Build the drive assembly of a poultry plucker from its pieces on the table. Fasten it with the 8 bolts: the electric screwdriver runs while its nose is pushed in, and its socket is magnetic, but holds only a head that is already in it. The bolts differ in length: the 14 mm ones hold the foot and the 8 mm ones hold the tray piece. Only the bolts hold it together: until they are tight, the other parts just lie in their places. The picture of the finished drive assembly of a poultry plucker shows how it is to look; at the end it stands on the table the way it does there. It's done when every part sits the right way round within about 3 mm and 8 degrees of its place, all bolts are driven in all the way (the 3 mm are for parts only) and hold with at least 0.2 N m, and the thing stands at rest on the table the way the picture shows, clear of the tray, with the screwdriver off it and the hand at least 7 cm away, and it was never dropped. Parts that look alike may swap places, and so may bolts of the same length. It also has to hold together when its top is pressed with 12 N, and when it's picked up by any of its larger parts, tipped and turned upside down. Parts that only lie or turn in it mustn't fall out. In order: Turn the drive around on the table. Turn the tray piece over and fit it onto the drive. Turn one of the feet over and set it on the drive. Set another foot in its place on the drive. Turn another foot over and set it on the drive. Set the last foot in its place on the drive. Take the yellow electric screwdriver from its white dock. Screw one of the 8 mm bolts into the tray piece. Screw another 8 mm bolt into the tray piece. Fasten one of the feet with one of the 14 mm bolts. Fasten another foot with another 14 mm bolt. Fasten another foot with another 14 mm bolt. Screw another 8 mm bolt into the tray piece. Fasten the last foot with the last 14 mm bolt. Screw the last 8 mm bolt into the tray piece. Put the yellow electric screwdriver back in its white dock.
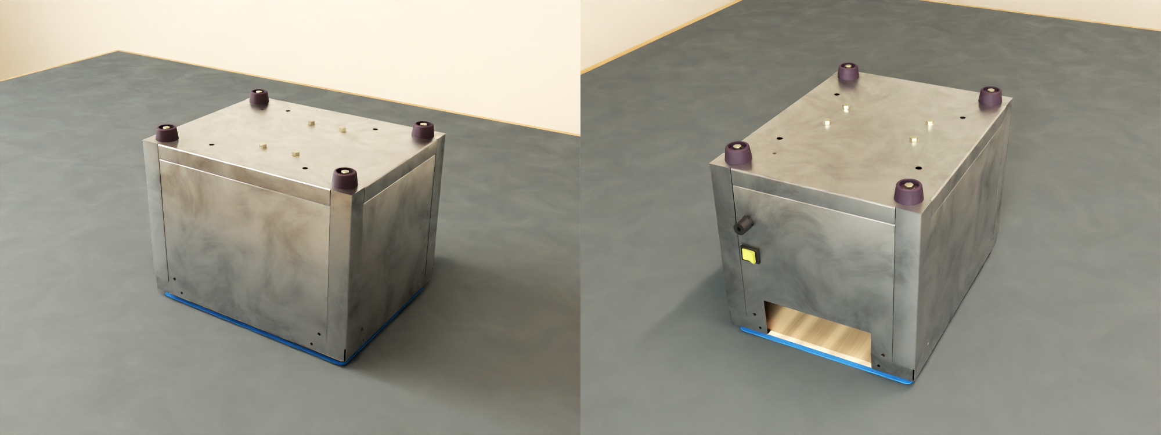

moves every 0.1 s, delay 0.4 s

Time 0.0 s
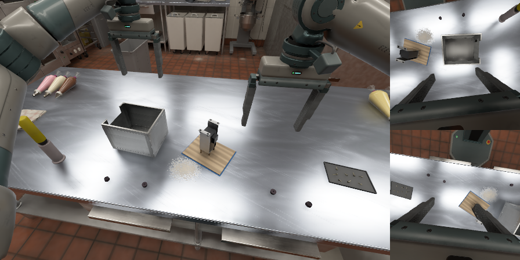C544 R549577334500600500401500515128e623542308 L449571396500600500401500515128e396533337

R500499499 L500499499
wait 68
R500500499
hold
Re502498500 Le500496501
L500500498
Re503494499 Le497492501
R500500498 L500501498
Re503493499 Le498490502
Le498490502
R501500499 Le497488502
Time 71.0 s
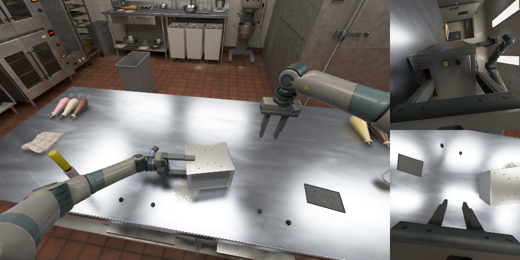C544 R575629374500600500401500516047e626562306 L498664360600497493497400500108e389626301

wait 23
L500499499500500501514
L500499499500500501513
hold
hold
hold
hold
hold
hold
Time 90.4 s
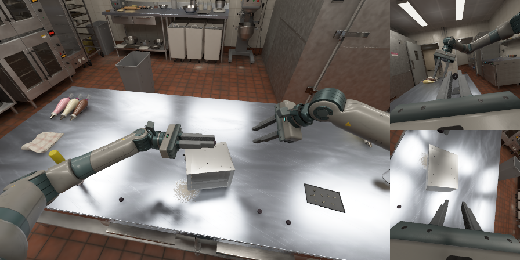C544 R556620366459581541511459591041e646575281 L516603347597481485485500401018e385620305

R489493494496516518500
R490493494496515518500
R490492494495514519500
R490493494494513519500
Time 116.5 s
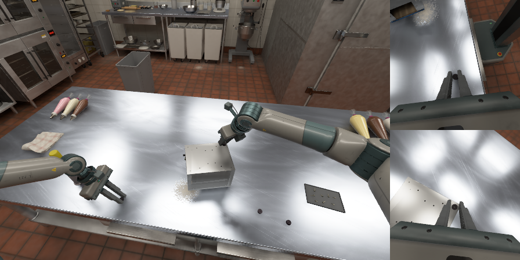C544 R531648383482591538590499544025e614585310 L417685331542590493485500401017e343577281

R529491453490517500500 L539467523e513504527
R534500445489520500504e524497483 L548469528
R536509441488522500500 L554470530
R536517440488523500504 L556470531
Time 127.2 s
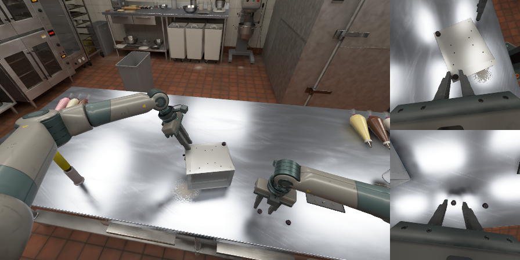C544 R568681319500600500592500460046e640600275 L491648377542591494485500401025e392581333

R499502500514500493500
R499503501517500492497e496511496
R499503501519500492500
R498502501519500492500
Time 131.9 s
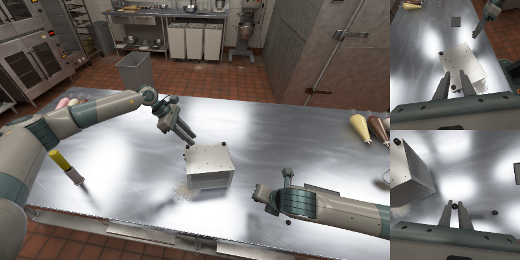C544 R559664326490588546588529463018e645600266 L497631371566574489485500401030e384584327

R477462514507497524500 L515474483497500476500
R477462513507497524500 L515474483497500476500
R477461514507497523500 L514473484496500476500
R477461513507497523500 L514473483496500476500
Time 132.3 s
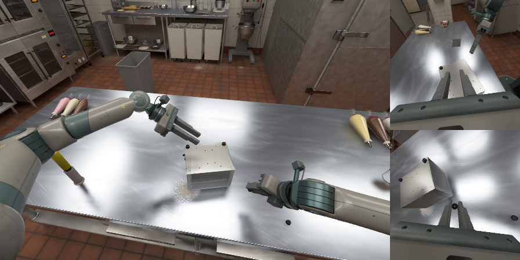C544 R551653331467579552579553469018e650595260 L503623365583554487485499401034e380592321

R477461514508497523500e504498491 L514473483496500476500
R478461514508497523500 L513473483496500476500
R479461513508498523500 L512473484496500476500
R479460513507498524500 L511474484496500476500
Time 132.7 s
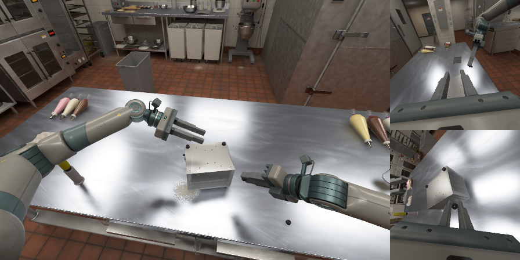C544 R544640336447564555563574476018e653593256 L507615360594530485484500401034e379602315

R480459512507497524500 L511474484496500476500
R480459512507497523500 L510474485496499477500e522539479
R480459512507497523500 L509476486497499479500
R479459512507498523500 L507479487497499481500
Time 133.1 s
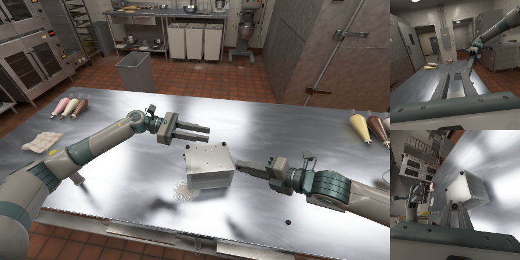C544 R537628340431543558542589484018e653594254 L512607355599503484484500401034e382614309

R480459512507498523500 L504484489498500486500
R482460512507498523500 L502489493499500490500
R484463512507498521500
R486468510506498518500
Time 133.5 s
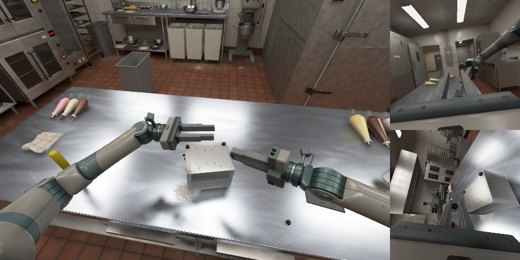C544 R530616345421520558518598491018e651599254 L515600351597480485485500401034e389626302

R490476508505499514500
R493483504503499509500 L500499498
R496490501
R498494500501500503500
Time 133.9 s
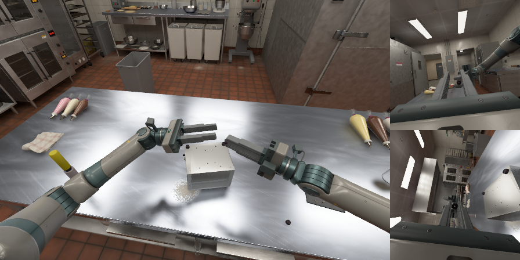C544 R525604349417496556495600499018e646606257 L515597350595471486485500401034e392630300

R499497499
hold
R499500499500500500500
hold
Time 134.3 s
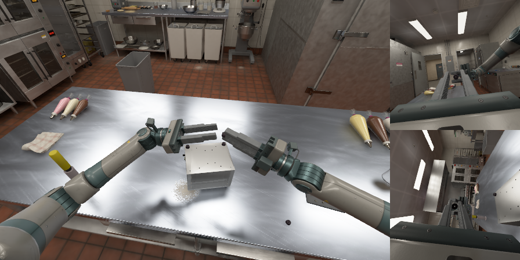C544 R523600350418488555487599501018e643608258 L516597349595471486485500401034e392630299

hold
hold
hold
hold
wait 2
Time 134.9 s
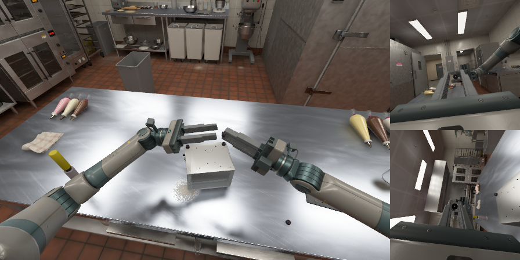C544 R523600350418488555486599501018e643609258 L516597349595471486485500401034e392630300

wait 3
L502499499
L504499498
L508500498
L510500497
L511500497
L511500496
L508500497
L505499498
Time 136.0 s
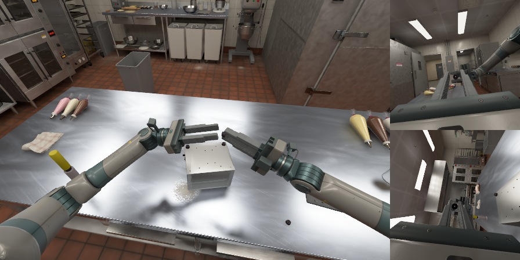C544 R523600350418488555486599501018e643609258 L518597349595471486485500401034e394631300

L502499499
hold
hold
hold
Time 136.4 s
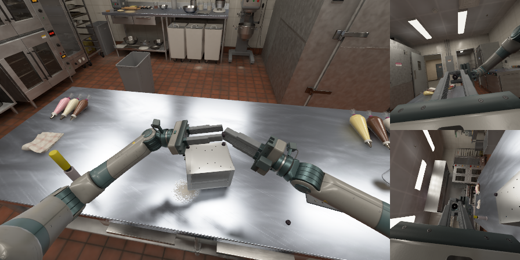C544 R523600350418488555486599501018e643609258 L521597348595471485485500401034e396632301

hold
hold
L499499499500500500475
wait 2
L500499498
hold
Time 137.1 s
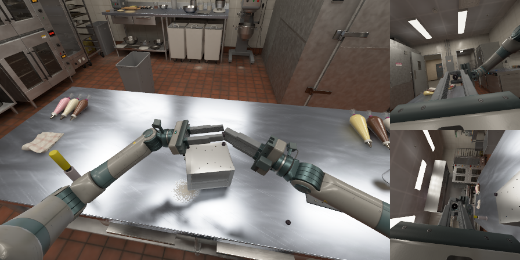C544 R523600350418488555486599501018e643609258 L521597349595471486485500401026e396632301

R500499499
hold
hold
hold
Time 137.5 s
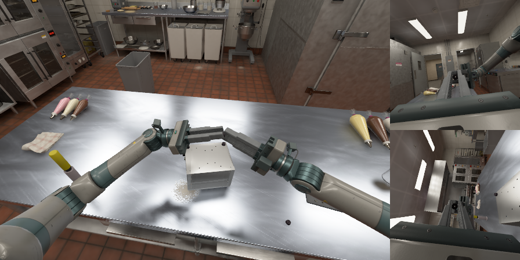C544 R523600350418488555486599501018e643609258 L521597349595471486485500401017e396632301

hold
hold
R499499499500500500515
R499499499500500500514
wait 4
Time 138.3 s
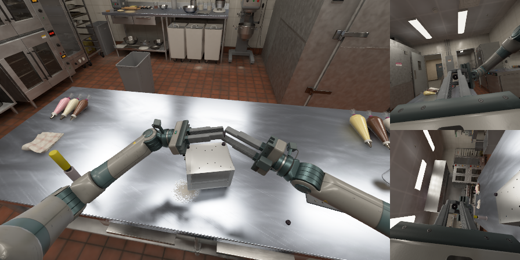C544 R523600350418488555486599501032e643609258 L521597348595471486485500401017e396632301

hold
L499499499
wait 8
R502499499 L497499499
R505499498 L493498500
R512502496500500498500 L488499500500500501500
R518507494500501495505 L483500500500500503500
R526516490500501490500 L480504500501500506500
R532526486499502484500 L480508499502500510500
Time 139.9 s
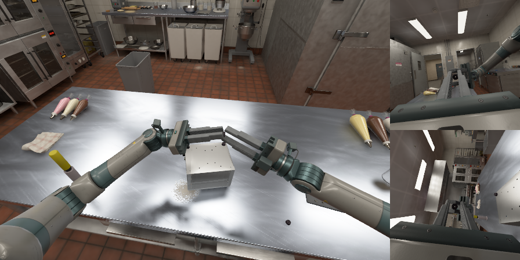C544 R523600350418488555486599501032e644608258 L520597349595471486485500401017e395632300

R536537482499502476500 L483514498503501515500
R537545479498502470500 L487519497503501519500
R537550478498500466500 L490523497503500522500
R538552477497499464505 L491525497503500523500e472455520
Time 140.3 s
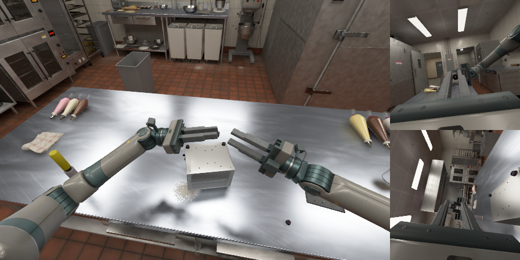C544 R531604348417495556495600501037e650600254 L515599349596477486485500401017e389628300

R539554477497497464500e515448498 L491525497504500524500
R539554476496495464500 L490525497504500524500
R539553474495493464500 L489525496504500524500
R539550472494491464500 L488525496504500524500
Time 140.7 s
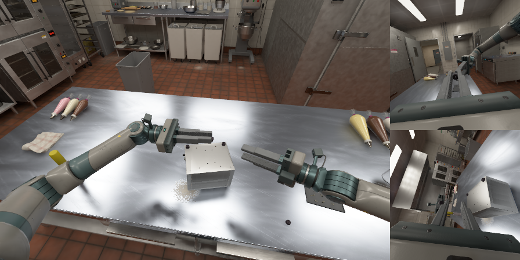C544 R543620342422525557530595499042e658583249 L511605348599499485485500401017e379616305

R539550471493489465500 L487525495504500524500
R539550472492487466503 L487525496504500524500
R540550472491486467500 L487525497504500524500
R541549472490485468500 L487524497504500524500
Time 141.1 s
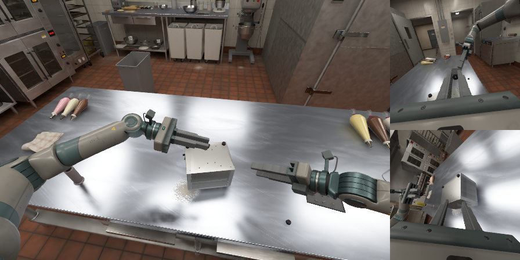C544 R556636334435556551565576499042e661569249 L508613347596525485485500401017e373601310

R540548471489484469500 L487524497504500524500
R540547471488483470500 L487523498504500524500
R540546471487481471500 L487523498504500524500
R540545472486481472500e487500538 L486522498504500524500
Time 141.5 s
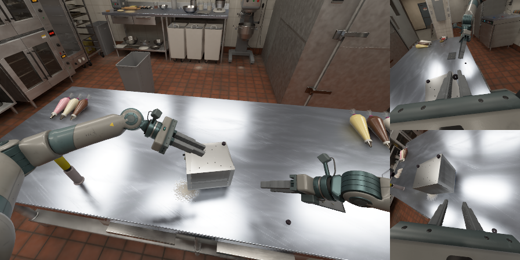C544 R569653325454581537588548505045e661565251 L505622346586550487485500401017e372590316

R537541473485482474500 L485522498503500524500e518481520
R534535476486483477500e484503537 L484522497503500523500
R527526480488486482500 L485521498504500521500
R520520485491490487500 L487523498504500519500
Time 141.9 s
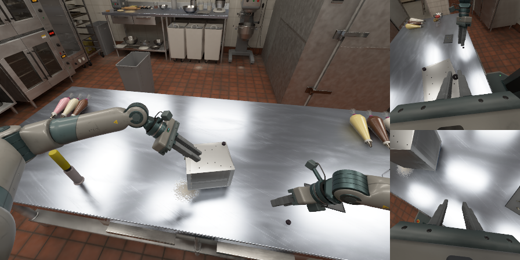C544 R582668316477596518596519520045e659565259 L501629346569571489485500401017e375583322

R513512491 L491523498503500515500
L494522499502500511500
R502501498499499498500 L497518499
L498513499
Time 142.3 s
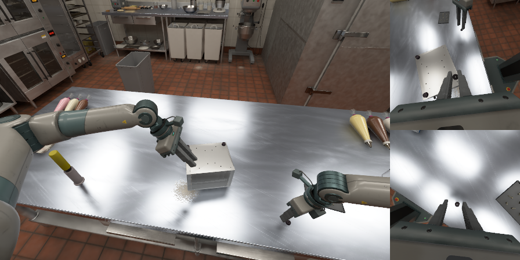C544 R592679309497600502594502534045e654567269 L496638345551586492485500401017e380579327

R499499499 L499508499
hold
hold
hold
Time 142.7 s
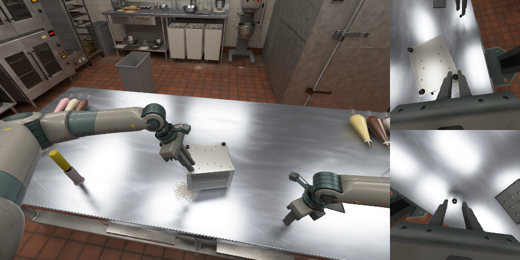C544 R593681309500600500593500536045e653567270 L495644345542591493485500401017e384580329

hold
hold
hold
hold
hold
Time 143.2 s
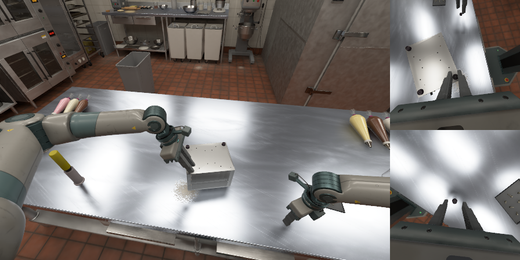C544 R593681309501600500593499536045e653567270 L495645345542591493485500401017e384581329

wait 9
L499500499
L499502499
L499504499
L499505499
L500505499
L500505499
L500504499
hold
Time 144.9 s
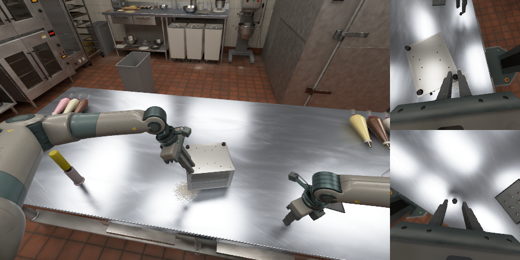C544 R593681309501600500593499536045e653567270 L495646345542591493485500401017e384582329

L499501499
hold
hold
hold
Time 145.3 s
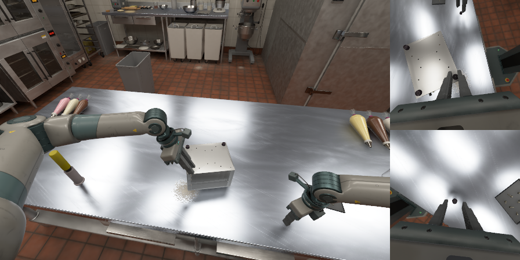C544 R593681309501600500593499536045e653567270 L495648345542591493485500401017e384583328

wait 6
L499499499500500500515
L499499499500500500508
hold
hold
hold
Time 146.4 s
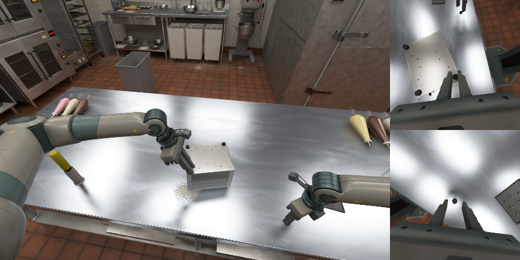C544 R593681309501600500593499536045e653567270 L495648345542591493485500401019e384583328

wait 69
R500499499501500500500
R499500500502500501500
R499501500505500502503
R498501500509500503500
R498502501513500505491
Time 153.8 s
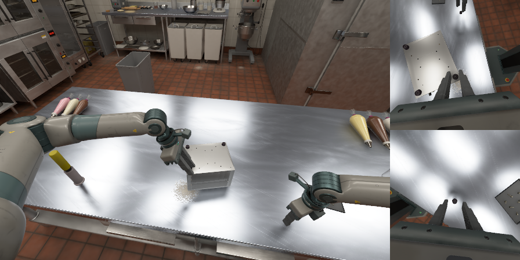C544 R593681309501600500593499536045e653567270 L495648345542591493485500401025e384583328

R497503501516500506500
R498503502518500507496
R497503501520500508500
R498503502519500508500
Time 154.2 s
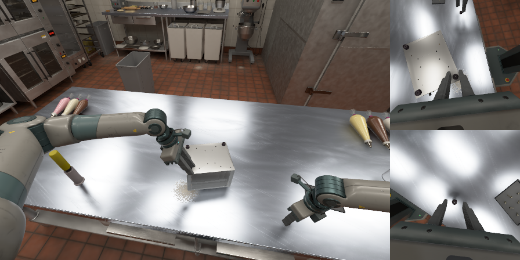C544 R593681309498600508593499536040e656568265 L495648345542591493485500401025e384583328

R498503501517500507500
R498503501513500505500
R498505500509500503500
R499505500505500502503e501509490
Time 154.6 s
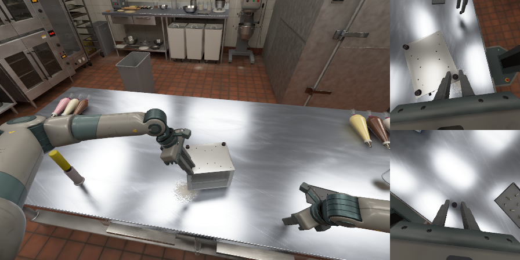C544 R593683310490595528593500536036e659572253 L495648345542591493485500401025e384583328

R500505500
R500505499501500500494
R499503499
R498502499
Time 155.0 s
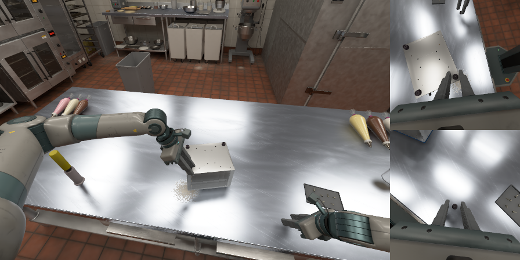C544 R592684310485591539593500536039e661575246 L495648345542591493485500401025e384583329

hold
R499500500
hold
hold
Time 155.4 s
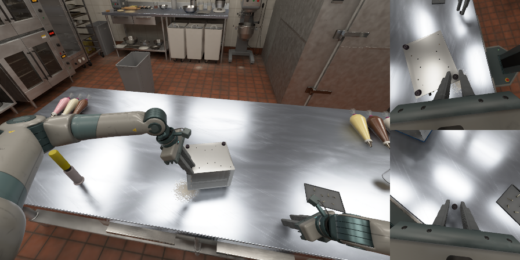C544 R592685310485591540593500536033e661576245 L495647345542591493485500401025e384582329

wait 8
R499499499500500500477
hold
hold
hold
R499499499500500500493
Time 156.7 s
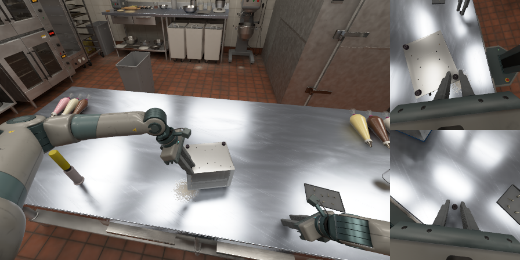C544 R592686310485591540593500536031e660576246 L495647345542591493485500401025e384582329

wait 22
R500498499 L500498499
R500495499 L499495499
R499490500 L497490499500499500500e499492502
R497483502 L493483499500498500500
R493476505500502500500 L485479500499495501504
R485469509500504500500 L472479501498491502500
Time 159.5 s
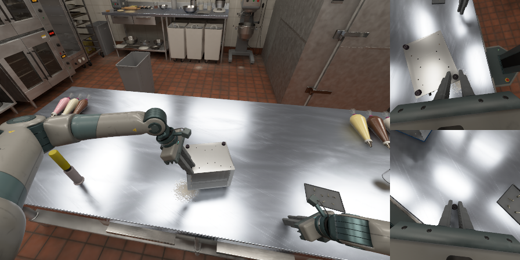C544 R592685310485591539593500536017e661576245 L495647345542591493485500401025e384582329

R476466515500506500500 L457481503497487503503
R467466522500508500500e490502537 L442485504497483505500
R460467528500510500500 L432488506496480505504
R456468532500512499500 L427491506496478506500e454480463
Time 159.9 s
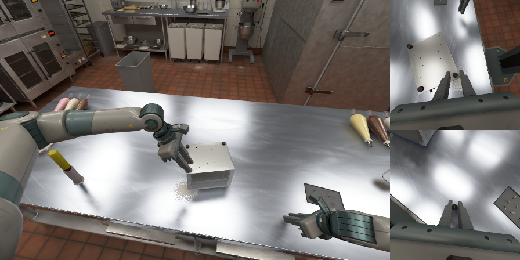C544 R590679312486591540594500534017e661573245 L491641345541591495490499401029e380578328

R454468533500512499500 L426492507496477506504
R453467534500512500500 L427492506496477506500
R452466534501512500500e463504568 L428492505495477506504
R451466534501513500500 L427492505495477506500
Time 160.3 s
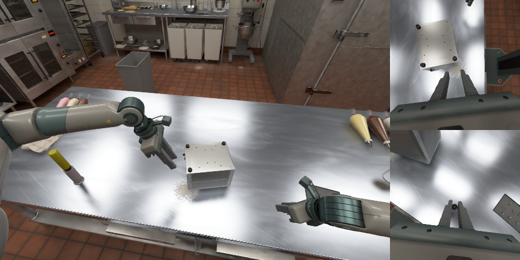C544 R579668320490591541597500524017e657575259 L471637347537593499511495401036e366572318

R451467534501513500500 L427493505496477506504e470483460
R452468533500513500500 L427493505496477506500
R453468533500512500500 L427494504496477507503
R454468533500512500500e448491555 L427494503495478507500
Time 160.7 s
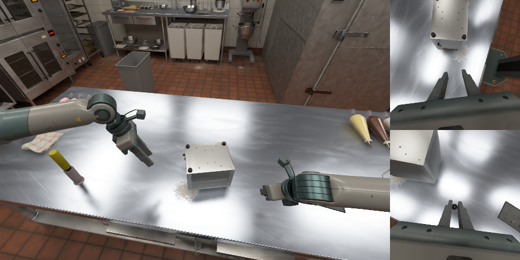C544 R564657331496591542599500511017e646576280 L448635349531595503537492407044e354567304

R457470532501512500500 L428493503496477506504
R461477528501510500500 L428492503496477506500
R468485522501508500500 L428491503496477506503
R479496514500506500500 L428491503496477507500
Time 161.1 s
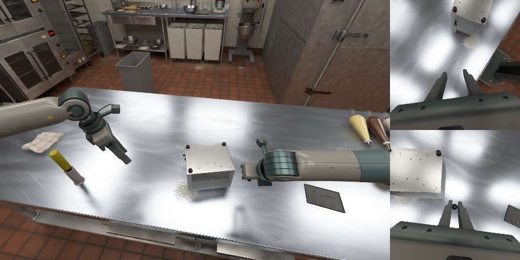C544 R549648343502591542600500496017e631576299 L424634351523597506560491420051e345562291

R488503509 L428492504496477507500
R496507504 L428492504496477507500
R499507501 L427492504495477507500
R501505499 L427492504496477506500
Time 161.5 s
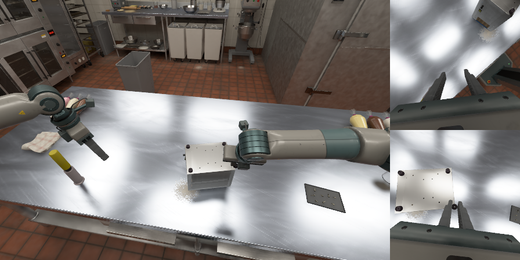C544 R538642351506591542599499486017e618574311 L400631352516599506579491439058e340559279

L429492504496478506505
L435492502496480506500
L445493500497483506496
L460494499498487505500
